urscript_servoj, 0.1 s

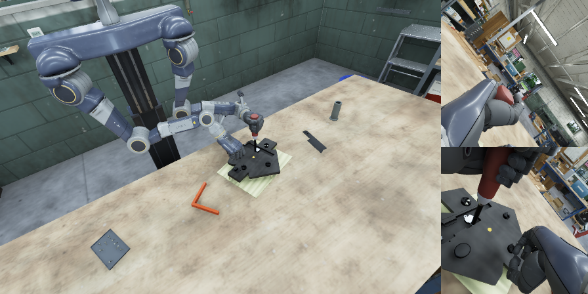R joints -63 30 -8 63 -21 -66 46, 334 261 105, -1 1 -100, 87 49 -1, 1, tips 18 35 107, 19 59 108, 6 43 74, -10 41 65, -21 39 60. L joints 34 -13 32 87 108 -83 -17, 352 341 251, 63 -77 11, -76 -64 -11, 0, tips 36 -63 102, 19 -34 73, 5 -33 72, -9 -29 67, -21 -29 65. Torso joints 684. Base. Camera 941 -76 829, -67 30 -68, 50 86 -12
servoj([-1.0994, 0.5307, -0.1413, 1.1012, -0.3645, -1.1458, 0.7960]) # right
rq_move(253) # right
set_thumb([0.018, 0.035, 0.107]) # right
set_index([0.019, 0.059, 0.108]) # right
set_middle([0.006, 0.043, 0.074]) # right
set_ring([-0.010, 0.041, 0.065]) # right
set_little([-0.021, 0.039, 0.060]) # right
servoj([0.5938, -0.2207, 0.5519, 1.5148, 1.8884, -1.4427, -0.2884]) # left
rq_move(255) # left
set_thumb([0.036, -0.063, 0.102]) # left
set_index([0.019, -0.034, 0.073]) # left
set_middle([0.005, -0.033, 0.072]) # left
set_ring([-0.009, -0.029, 0.067]) # left
set_little([-0.021, -0.029, 0.065]) # left
set_torso([0.684])
set_base([0.000, 0.000, 0.0000])

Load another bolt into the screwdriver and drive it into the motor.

servoj([-1.0994, 0.5320, -0.1412, 1.1000, -0.3641, -1.1463, 0.7956]) # right
rq_move(254) # right
set_index([0.018, 0.058, 0.108]) # right
set_middle([0.006, 0.043, 0.073]) # right
set_little([-0.021, 0.039, 0.059]) # right
servoj([0.5946, -0.2174, 0.5518, 1.4971, 1.8926, -1.4458, -0.2903]) # left
rq_move(254) # left
set_thumb([0.034, -0.066, 0.101]) # left
set_index([0.022, -0.043, 0.055]) # left
set_middle([0.006, -0.044, 0.054]) # left
set_ring([-0.011, -0.043, 0.054]) # left
set_little([-0.022, -0.039, 0.048]) # left
set_base([0.000, 0.000, -0.0001])
